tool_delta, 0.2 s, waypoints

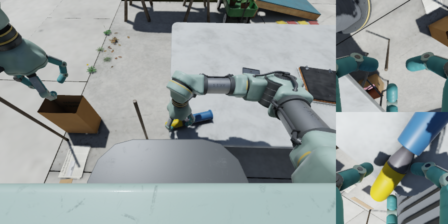R 44 576 300, 0 100 0, 27 0 -96, 65, tips 0 -41 147, 35 20 147, -35 20 146. L -345 342 290, 0 100 0, -100 0 0, 44, tips 0 30 133, 26 -15 132, -26 -15 133. Base. Head 0 59. Camera 1372, 0 85 52, 100 0 0

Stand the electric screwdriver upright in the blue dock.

R500500513500500500501t500500500i501500500m499500500 L500500500500500500499t500500500i500500500m500500500 B500500500
